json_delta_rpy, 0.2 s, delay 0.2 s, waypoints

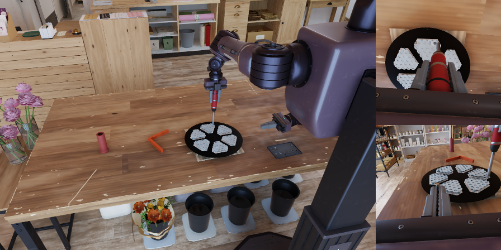R 450 -14 883, 0 99 -13, 100 0 0, 2. L 640 192 957, -1 0 -100, 0 -100 0, 29. Base. Camera -520 563 1644, 80 -16 -58, -20 -98 -1

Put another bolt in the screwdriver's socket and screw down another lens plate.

{"right": {"position": {"x": 0.3, "y": 0.5, "z": -0.4}, "rotation": {"roll": -0.2, "pitch": 0.2, "yaw": -0.1}, "grip": 0.00}, "left": {"position": {"x": 0.1, "y": -0.4, "z": 3.9}, "rotation": {"roll": -0.5, "pitch": -0.3, "yaw": 2.7}, "grip": 0.00}, "base": {"forward": 0.0, "left": -0.3, "turn_left": 0.0}}
